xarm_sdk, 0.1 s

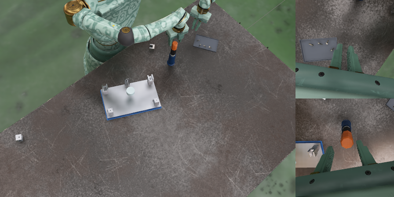R 459 130 231, 1 -1 -100, 23 97 -1, 52. L 427 334 154, 9 -30 -95, -95 -31 1, 13. Base. Camera 1129 -754 1795, -29 31 -90, 65 76 6
right.set_servo_cartesian([459.0, 129.9, 231.1, -179.6, 0.5, 166.7])
right.set_gripper_position(401)
left.set_servo_cartesian([427.1, 334.4, 153.6, 179.7, -18.2, -71.9])
left.set_gripper_position(97)
base.move(0.0, 0.0, 0.0)

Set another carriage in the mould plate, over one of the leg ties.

right.set_servo_cartesian([452.7, 98.6, 239.5, -177.4, 0.0, 162.7])
left.set_servo_cartesian([427.3, 333.9, 153.8, 179.7, -18.1, -71.9])
